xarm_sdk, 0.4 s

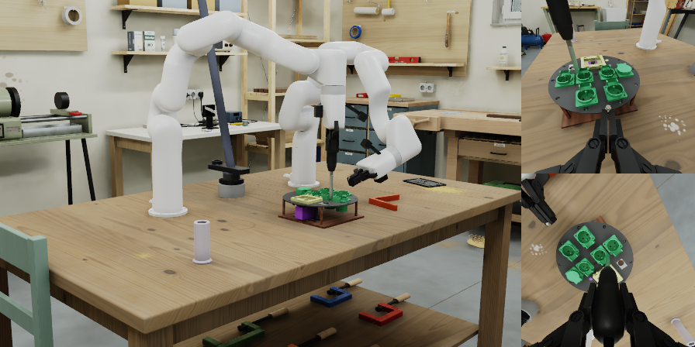R 483 -18 241, 1 -1 -100, 78 -62 1, 31. L 446 152 103, -24 -90 -37, -97 26 0, 2. Camera 1681 -1496 498, -70 69 -18, 70 72 0
right.set_servo_cartesian([482.7, -18.1, 241.3, 179.3, -0.1, 51.4])
right.set_gripper_position(296)
left.set_servo_cartesian([445.8, 152.2, 102.6, 179.3, -68.2, -104.2])
left.set_gripper_position(18)

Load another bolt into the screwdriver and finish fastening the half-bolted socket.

right.set_servo_cartesian([481.0, -20.2, 256.1, 179.5, 0.4, 51.5])
right.set_gripper_position(0)
left.set_servo_cartesian([445.8, 152.1, 102.7, 179.3, -68.2, -104.2])
left.set_gripper_position(0)
